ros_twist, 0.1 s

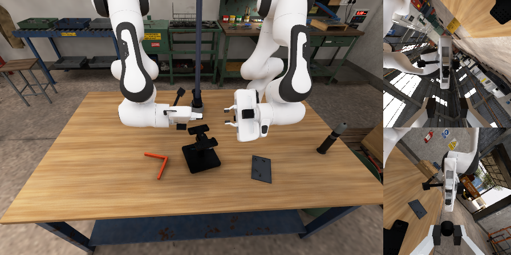R 489 -46 347, 0 100 -7, 66 5 75, 17. L 490 69 345, 0 -100 -3, 73 2 -68, 32. Camera 991 -105 770, -72 5 -69, 6 100 1

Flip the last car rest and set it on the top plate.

right_twist: {linear: {x: -0.012, y: -0.021, z: -0.058}, angular: {x: -0.84, y: -0.81, z: 0.18}}
right_gripper: {position: 0.013}
left_twist: {linear: {x: -0.006, y: 0.149, z: -0.086}, angular: {x: 0.60, y: -0.73, z: -0.11}}
left_gripper: {position: 0.028}
